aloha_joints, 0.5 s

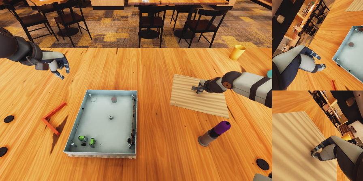R joints 115 54 46 92 41 18 -39, 586 -375 15, 5 -2 -100, 96 -28 5, 0, tips 13 32 105, 14 47 106, 6 38 53, -8 36 47. L joints 150 59 63 111 73 -14 -51, 473 272 261, 1 0 -100, -97 26 -1, 10, tips 13 -23 105, 12 -56 106, 5 -36 62, -8 -34 55. Torso joints 600. Base. Head 0 50. Camera 131 0 569, 64 0 -77, 0 -100 0
[2.613, 1.030, 1.099, 1.935, 1.265, -0.248, -0.887, 0.13, 0.013, -0.023, 0.105, 0.012, -0.056, 0.106, 0.005, -0.036, 0.062, -0.008, -0.034, 0.055, 2.003, 0.941, 0.794, 1.608, 0.711, 0.322, -0.688, 0.00, 0.013, 0.032, 0.105, 0.014, 0.047, 0.106, 0.006, 0.038, 0.053, -0.008, 0.036, 0.047, 0.600, 0.000, 0.000, 0.000, -0.001, 0.872]

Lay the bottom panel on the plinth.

[2.614, 1.031, 1.099, 1.936, 1.266, -0.248, -0.886, 0.14, 0.013, -0.023, 0.105, 0.012, -0.055, 0.106, 0.005, -0.037, 0.062, -0.008, -0.034, 0.055, 2.075, 0.949, 0.802, 1.642, 0.772, 0.294, -0.684, 0.00, 0.013, 0.041, 0.101, 0.015, 0.038, 0.103, 0.006, 0.037, 0.053, -0.008, 0.035, 0.048, 0.600, 0.000, 0.000, 0.000, -0.001, 0.872]
